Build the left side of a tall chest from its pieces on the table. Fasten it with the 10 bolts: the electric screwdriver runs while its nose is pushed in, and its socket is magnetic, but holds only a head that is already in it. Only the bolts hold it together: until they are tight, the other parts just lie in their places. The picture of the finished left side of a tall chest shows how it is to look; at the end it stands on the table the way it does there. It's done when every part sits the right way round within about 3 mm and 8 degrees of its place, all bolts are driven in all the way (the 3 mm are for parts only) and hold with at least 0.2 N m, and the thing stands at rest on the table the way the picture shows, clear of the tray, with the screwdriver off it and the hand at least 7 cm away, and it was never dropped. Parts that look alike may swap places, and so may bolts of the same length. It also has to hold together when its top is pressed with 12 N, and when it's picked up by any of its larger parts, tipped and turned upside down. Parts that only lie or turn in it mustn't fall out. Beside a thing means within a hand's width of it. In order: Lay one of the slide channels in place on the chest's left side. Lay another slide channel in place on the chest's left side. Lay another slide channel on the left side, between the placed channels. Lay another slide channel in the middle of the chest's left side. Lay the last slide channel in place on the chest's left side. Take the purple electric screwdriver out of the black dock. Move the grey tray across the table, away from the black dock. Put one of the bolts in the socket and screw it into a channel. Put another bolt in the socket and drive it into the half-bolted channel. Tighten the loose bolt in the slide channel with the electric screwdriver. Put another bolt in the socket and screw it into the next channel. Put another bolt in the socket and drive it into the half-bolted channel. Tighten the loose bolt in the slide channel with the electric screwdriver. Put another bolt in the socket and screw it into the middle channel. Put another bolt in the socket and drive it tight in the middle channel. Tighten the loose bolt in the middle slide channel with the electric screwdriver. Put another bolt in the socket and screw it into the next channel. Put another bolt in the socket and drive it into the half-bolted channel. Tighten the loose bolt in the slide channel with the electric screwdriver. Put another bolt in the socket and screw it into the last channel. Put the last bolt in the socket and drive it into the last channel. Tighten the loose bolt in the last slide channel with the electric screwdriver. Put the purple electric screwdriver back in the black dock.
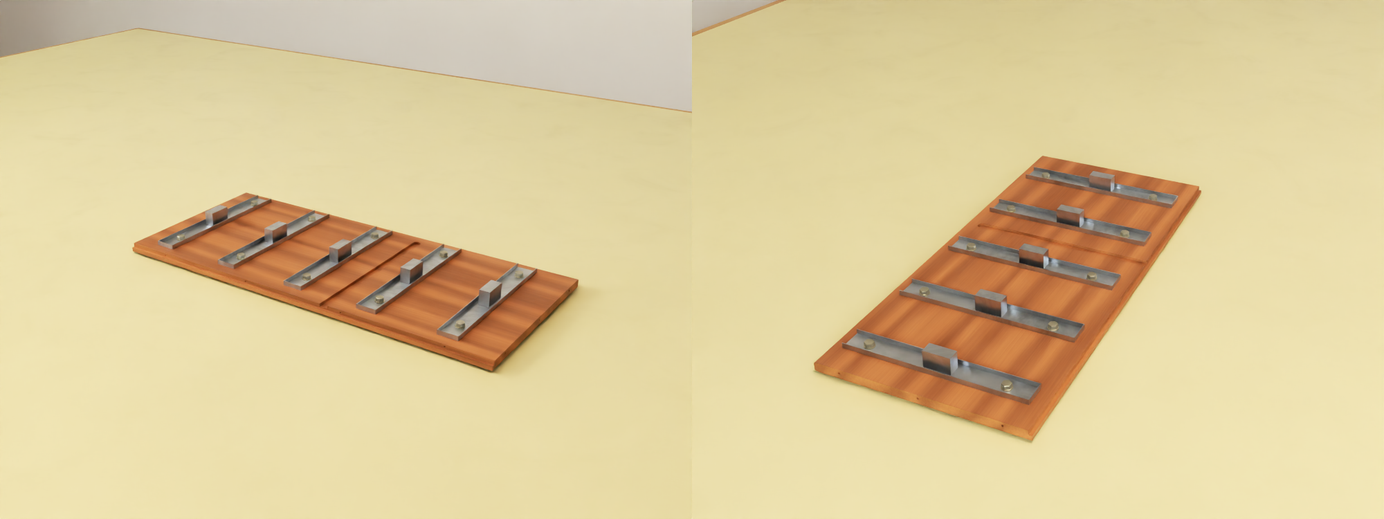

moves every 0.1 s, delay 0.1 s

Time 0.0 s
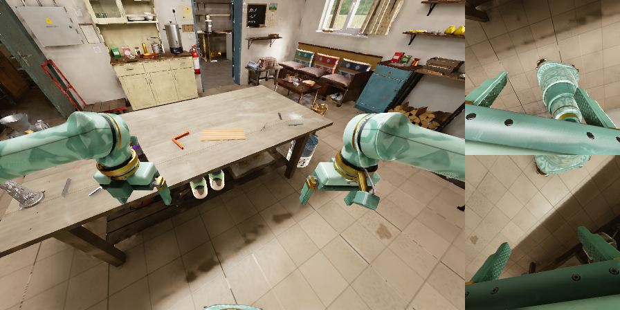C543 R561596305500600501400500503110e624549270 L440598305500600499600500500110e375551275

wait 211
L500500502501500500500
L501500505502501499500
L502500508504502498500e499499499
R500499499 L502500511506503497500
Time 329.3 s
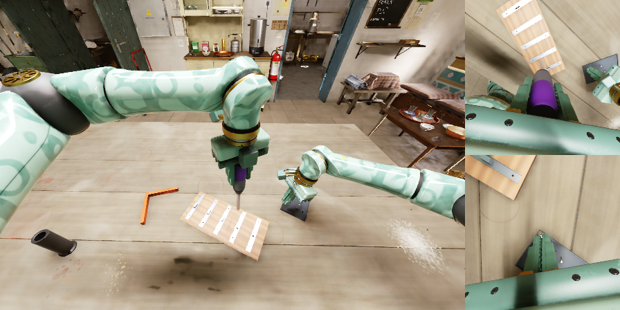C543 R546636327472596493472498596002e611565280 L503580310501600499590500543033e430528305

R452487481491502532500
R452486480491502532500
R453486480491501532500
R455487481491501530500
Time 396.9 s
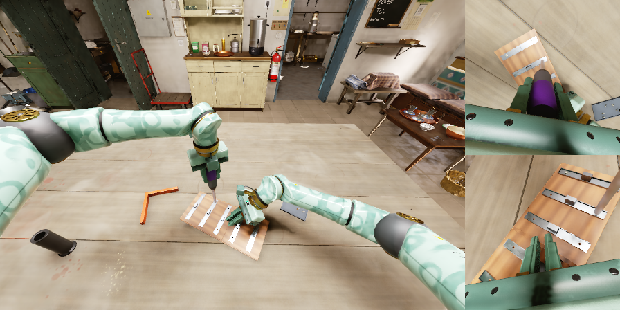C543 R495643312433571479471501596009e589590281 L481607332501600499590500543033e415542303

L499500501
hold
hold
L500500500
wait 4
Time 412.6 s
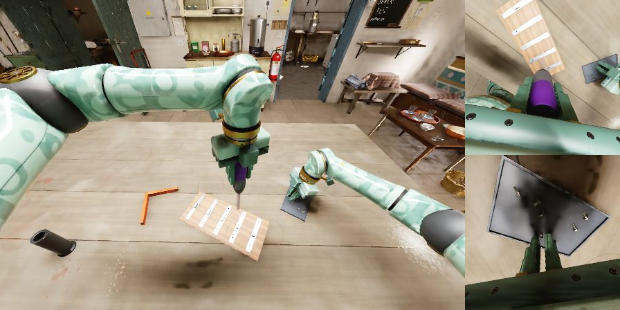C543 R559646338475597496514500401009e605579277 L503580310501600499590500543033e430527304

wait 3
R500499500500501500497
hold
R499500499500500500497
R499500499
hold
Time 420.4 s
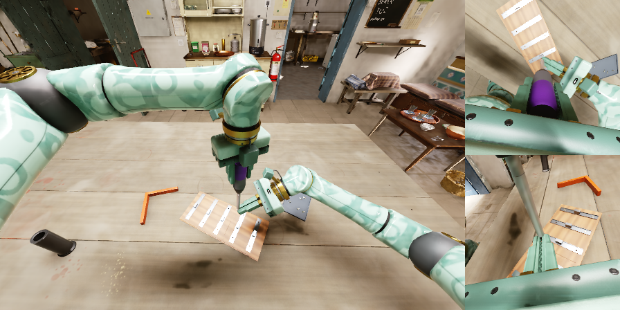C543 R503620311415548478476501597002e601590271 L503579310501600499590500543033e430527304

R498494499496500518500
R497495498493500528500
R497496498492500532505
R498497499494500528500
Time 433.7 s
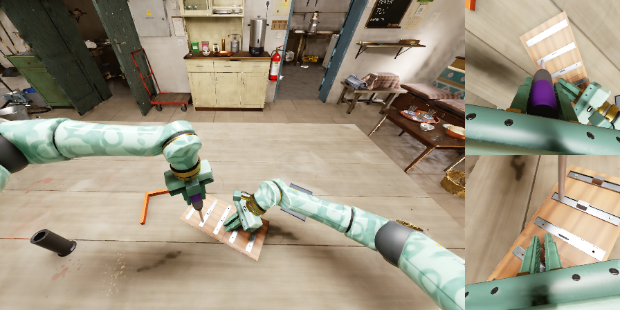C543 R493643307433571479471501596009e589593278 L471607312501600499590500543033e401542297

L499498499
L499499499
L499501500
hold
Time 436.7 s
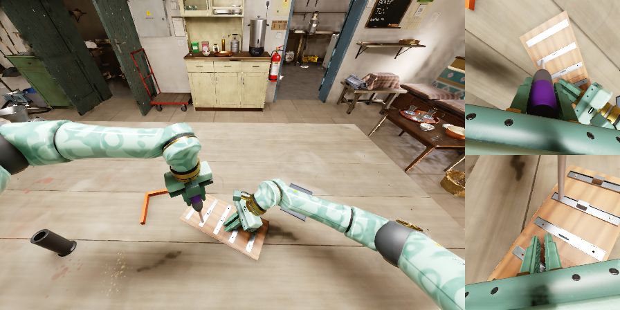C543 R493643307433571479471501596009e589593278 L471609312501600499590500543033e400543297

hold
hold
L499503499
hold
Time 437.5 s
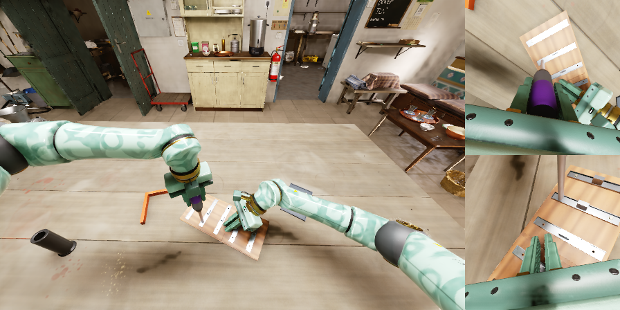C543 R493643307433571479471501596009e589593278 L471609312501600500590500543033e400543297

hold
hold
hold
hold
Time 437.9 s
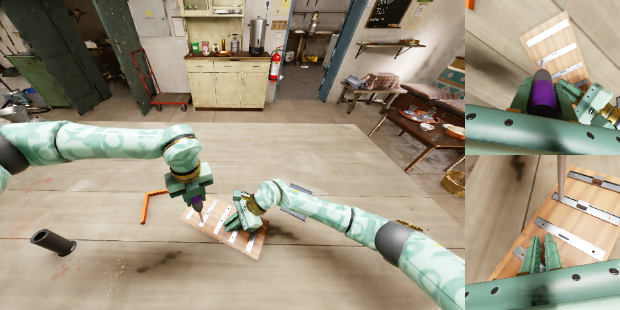C543 R493643307433571479471501596009e589593278 L471609312500600499590500543033e401543297

hold
hold
hold
hold
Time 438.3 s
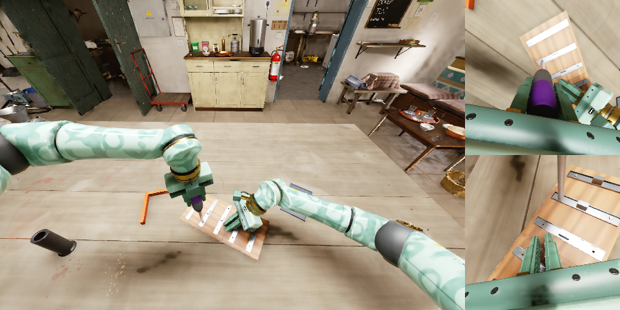C543 R493643307433571479471501596009e589593278 L471609312501600499590500544033e401543297

hold
hold
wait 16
L499500499
L499494499
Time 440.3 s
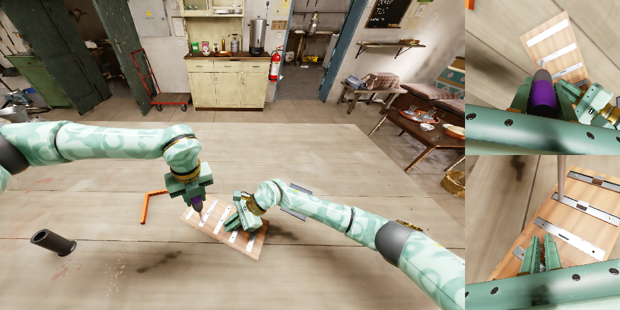C543 R493643307433571479471501596009e589593278 L471609312500600499590500543033e401543297

L499489499
L500484500
L503486505
L506492513
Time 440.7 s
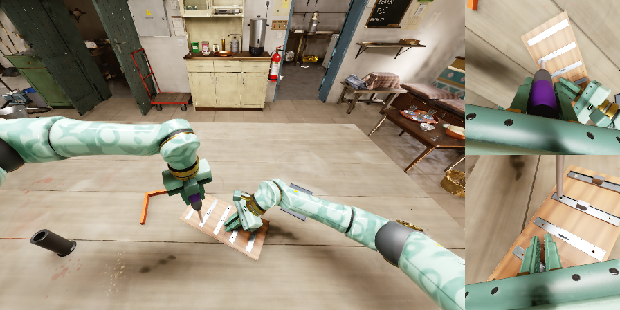C543 R493643307433571479471501596009e589593278 L471605311501600499590500543033e400541297

L510497522
L515499531
L517501534e524504511
L517502533
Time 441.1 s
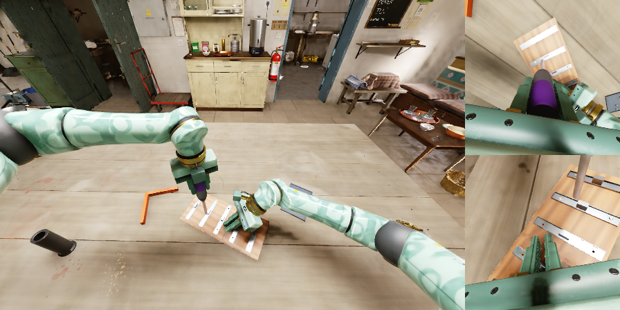C543 R493643307433571479471501596009e589593278 L475603320500600498590500543033e406540300

L513504526
L508506517
L503508508
L500507503
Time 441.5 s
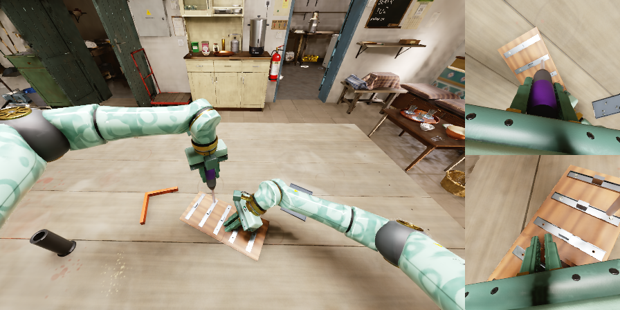C543 R493643307433571479471501596009e589593278 L481605331501600498590500543033e414541303

L499506501
L499506500
L500507500
L500507500
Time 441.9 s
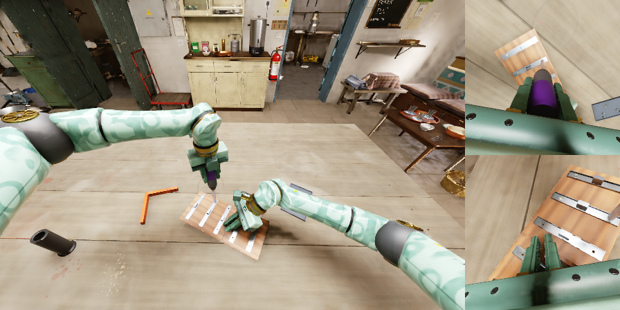C543 R493643307433571479471501596009e589593278 L481607332501600499590500543033e415543303

L499506500
hold
hold
hold
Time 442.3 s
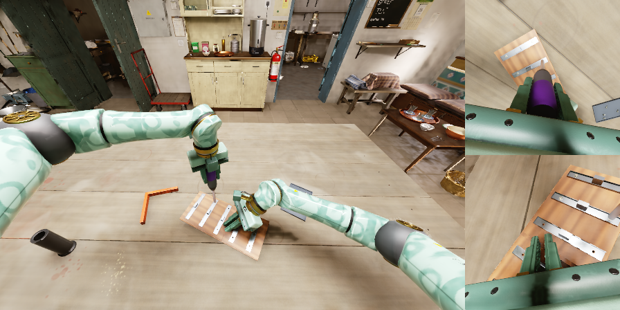C543 R493643307433571479471500596009e589593278 L481608332501600500590499543033e414543303

hold
hold
hold
hold
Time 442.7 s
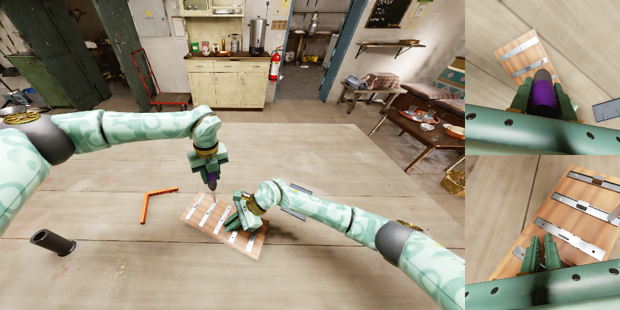C543 R493643307433571479471501596009e589593278 L481609332501600499590500543033e415543303

hold
hold
hold
L500504500
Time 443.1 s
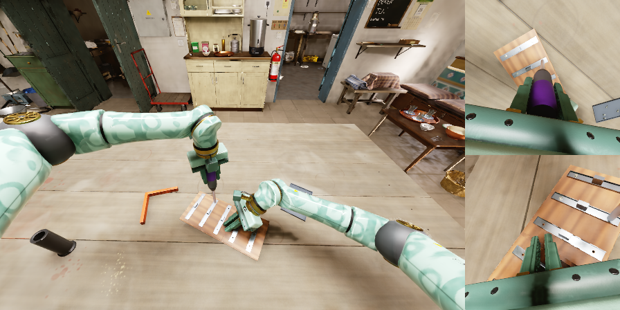C543 R493643307433571479471501596009e589593278 L481609332501600499590500543033e415543303

hold
hold
hold
hold
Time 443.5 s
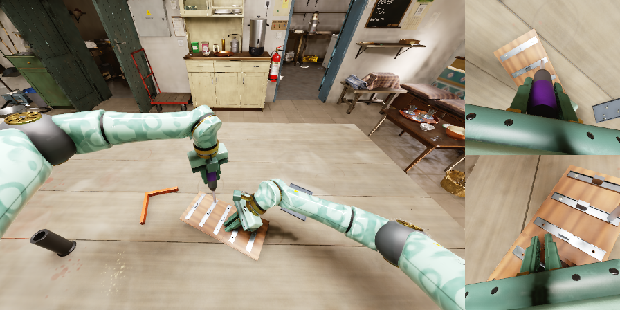C543 R493643307433571479471501596009e589593278 L481609332501600499590500543033e415543303

hold
hold
hold
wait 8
L499497499
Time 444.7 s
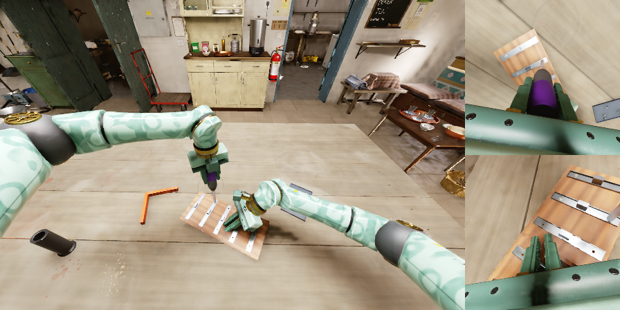C543 R493643307433571479471501596009e589593278 L481609332500600499590500543033e415543303

L499489499
L500483499
L500477499
L500483500
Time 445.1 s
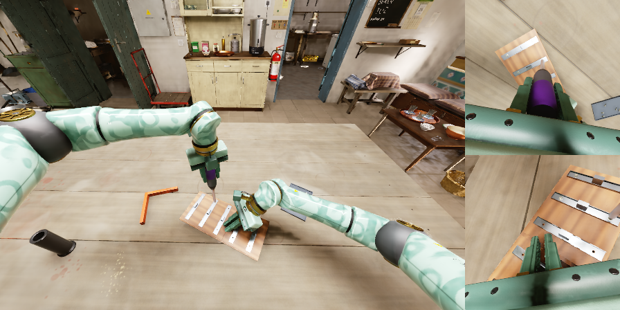C543 R493643307433571479471501596009e589593278 L481605331501600499590500543033e414541303

L500492500
hold
hold
hold
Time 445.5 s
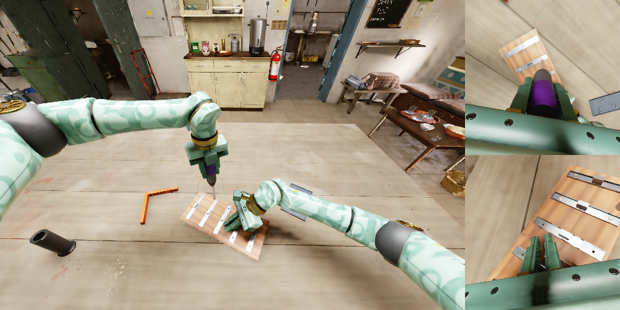C543 R493643307433571479471501596009e589593278 L481601331501600499590500543033e414538303

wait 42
R500504500
R500501500 L500496500
R501496500 L501492499
R506488502502499498500 L506485495
R513481505503498497500 L512480489
R525484511506496494500 L519477481
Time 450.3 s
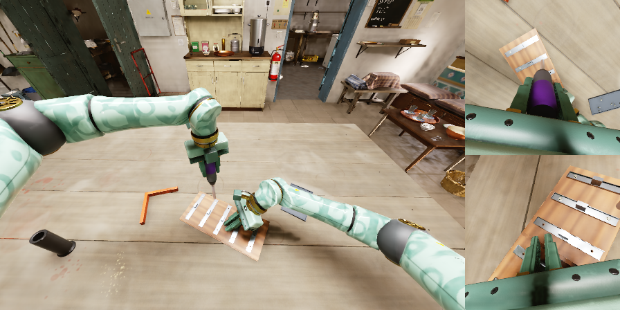C544 R494641307434573480471500596009e590591278 L482598330501600499590500543033e415537302

R536490516509494491500 L524477476
R544495520510493490500 L525477474
R547499521510493489500 L526477473
R547501521510493488500 L525478473
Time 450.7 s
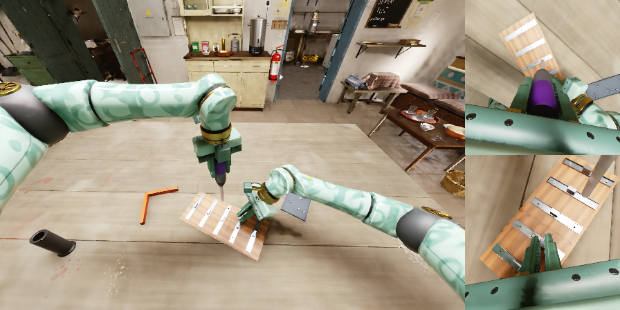C544 R508636313444581484463493593009e598582281 L491588322501600499590500543033e420531303

R547501521510492487500 L524480475
R547501522509491487500 L518485481
R547500522509491487505 L513490488
R547500522509491487500 L506495493
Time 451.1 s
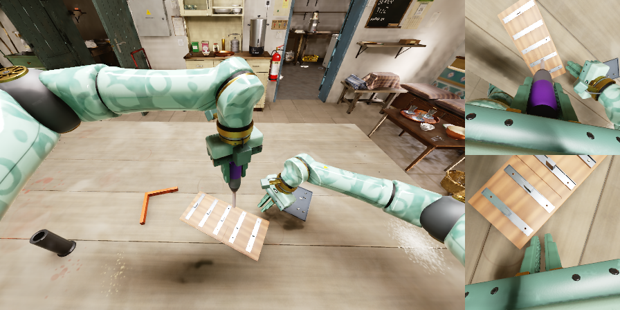C543 R528636323461592491451487586009e604573282 L501580312500600499590500543033e428527304

R548499522508491487497
R548499521508491487500
R548500521507491486500
R547500521507491486500
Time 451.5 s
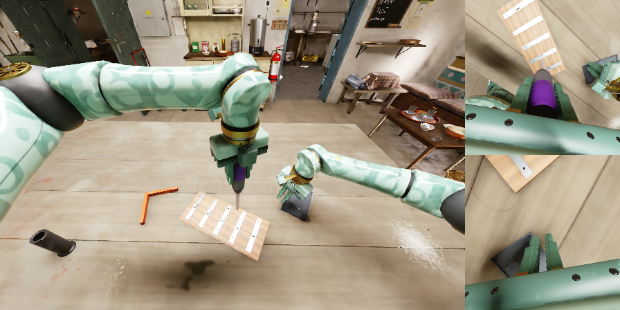C544 R548636332479598499437487577011e609565282 L502579310501600499590500543033e430526304

R547499521507491486500
R547499520506491486500
R545499519505492487500
R536504516504494490500
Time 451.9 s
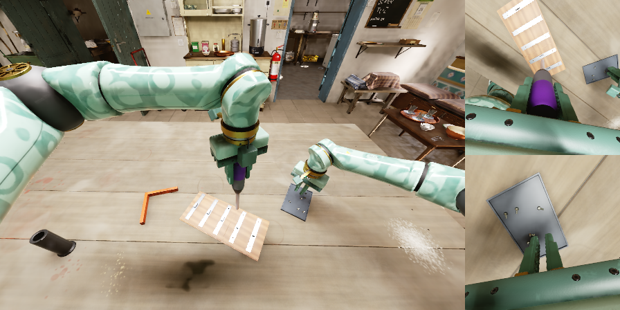C543 R568636341499600507426494567011e611560282 L502580310501600499590500543033e430526304

R524510511503496493500
R512512505502498496500
R503510501501499498500
R500506499
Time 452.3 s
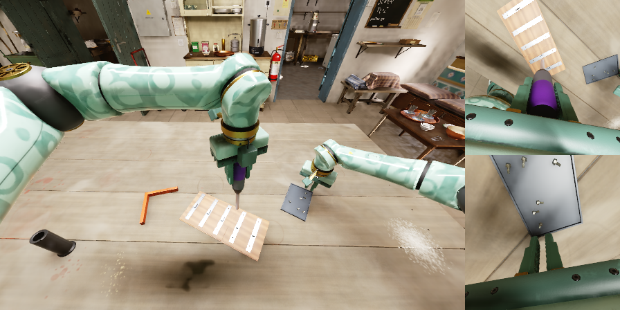C544 R580640346509599512421500561011e610560282 L502580310501600499590500543033e430526304

hold
hold
hold
R499499500
hold
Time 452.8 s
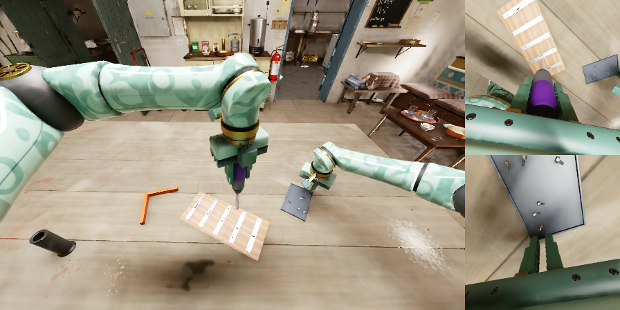C543 R580641346509599512421500561011e610561282 L502580310501600499590500543033e430526304

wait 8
R500500499
R499501498500501500500
R498503497
R497503496500502500500
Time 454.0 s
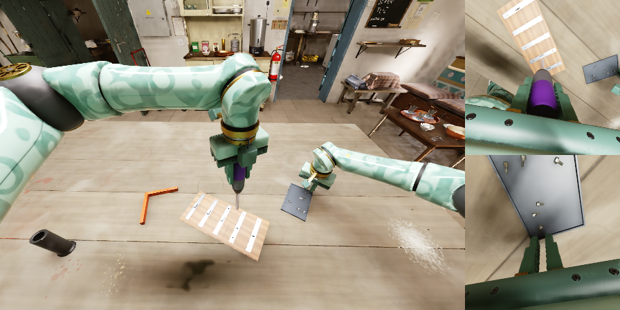C543 R579642346509599512421500561011e610561282 L502580310501600499590500543033e430526304

R497503496500502500500
R498503497500502500500
R498503497
R499503498
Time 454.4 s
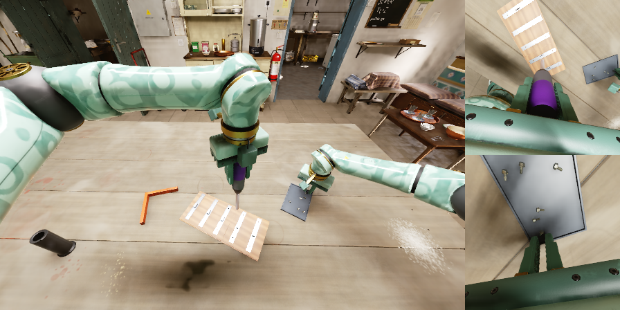C543 R578643345510599512423500564011e610562282 L502580310501600499590500543033e430526304

R500504499
R500504500
R500503500
R500502500
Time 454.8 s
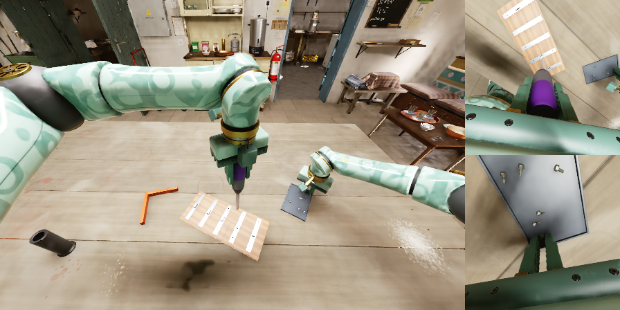C543 R578645345510599512423500564011e609563282 L502580310501600499590500543033e430526304

R500502500
R500499499
hold
hold
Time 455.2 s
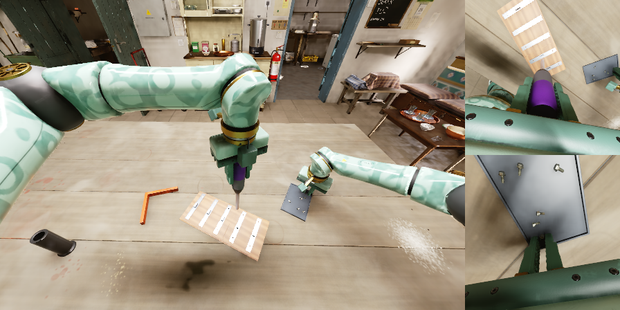C543 R578646345510599512423500564011e609563282 L502580310501600499590500543033e430526304

hold
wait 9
R500499500500500500496
hold
R499500499
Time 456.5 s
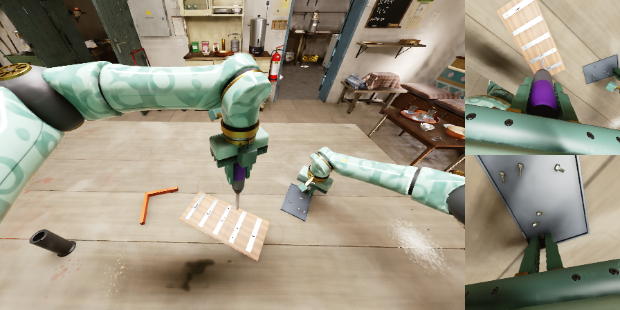C543 R578645345510599512423500564006e609563282 L502580310501600499590500543033e430526304

R499500499500500500497
hold
hold
R500499499500500500506
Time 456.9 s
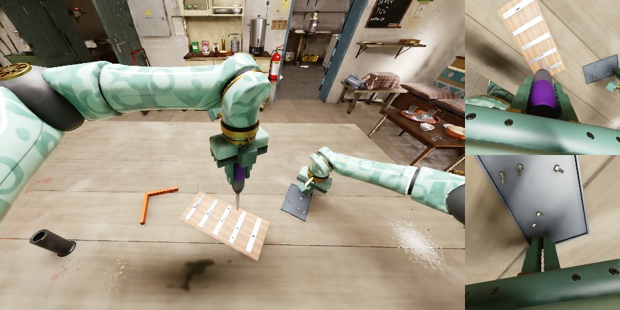C543 R578645345510599512423500564006e609563282 L502580310501600499590500543033e430526304

hold
hold
R500500500
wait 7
R500499499
R499496499
R497493499
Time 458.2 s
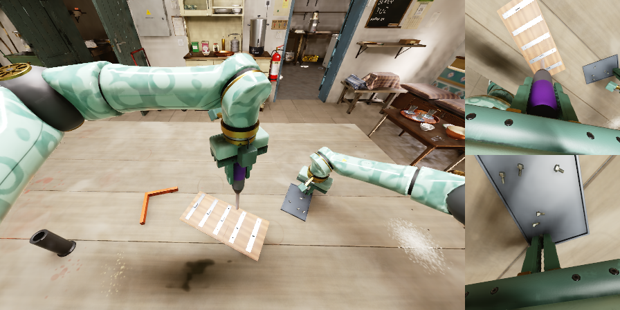C543 R578645345510599511423500564006e609563282 L502580310501600499590500543033e430526304

R492495498
R489499497
R492503498
R497505499500500500514
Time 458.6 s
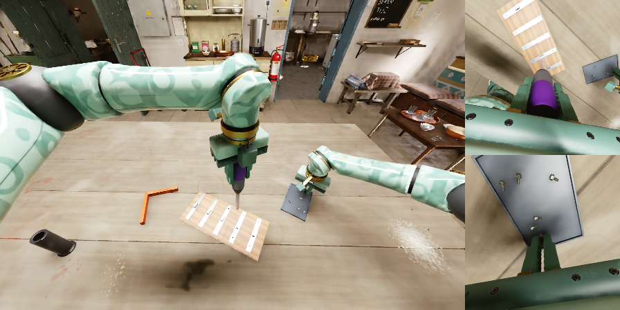C543 R575644344510599512423500564006e609562283 L502580310501600499590500543033e430526304

R500503499500500500505
hold
R500499500
hold
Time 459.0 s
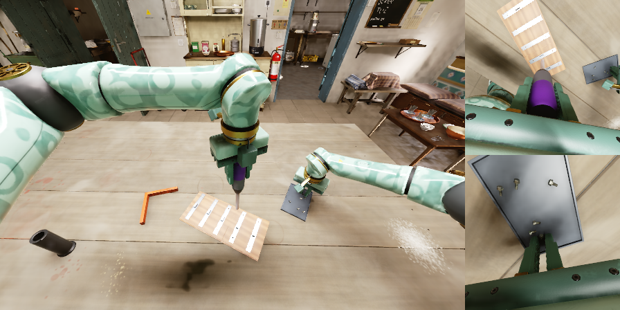C544 R575645344510599511423500564011e608563283 L502580310501600499590500543033e430526304

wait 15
R500499499
R500496500
R501494501499500501500
R502492502498500502500
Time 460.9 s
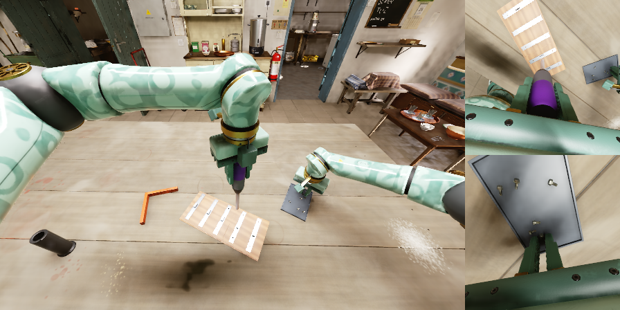C544 R575645344510599511423500564011e608563283 L502580310501600499590500543033e430526304

R502491503497500503503
R503493503496500504500
R502495502496500503496
R501497501498500502500
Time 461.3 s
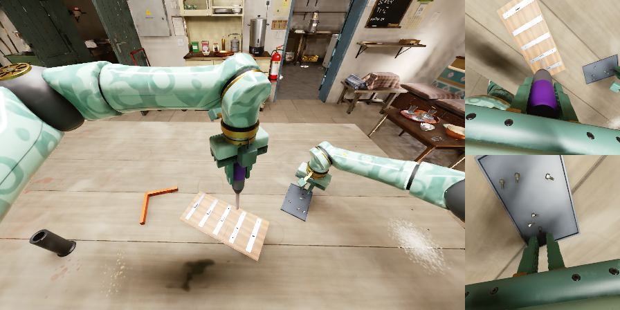C543 R576642345506600507423500564014e608561284 L502580310501600499590500543033e430526304

hold
hold
hold
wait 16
R500500500500501500500
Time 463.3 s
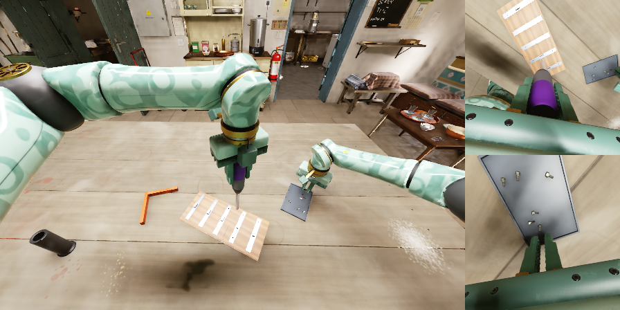C544 R576641346504600505423500564009e608561284 L502580310501600499590500543033e430526304

R500501499500503500500
R499502498500506500500
R499503497500508500500
R499503497500510500500
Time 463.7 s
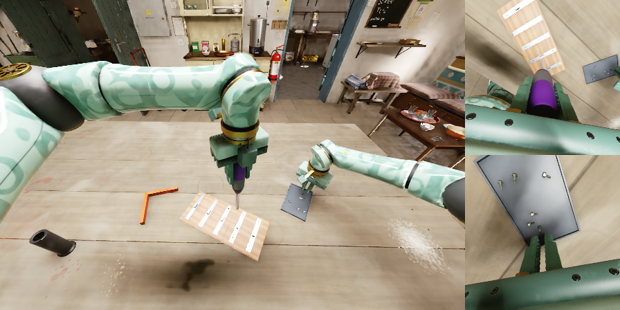C544 R576642345504600505427500569009e607562284 L502580310501600499590500543033e430526304

R499503497500510500500
R499503497500510500500
R500504497500507500500
R500504498500504500500
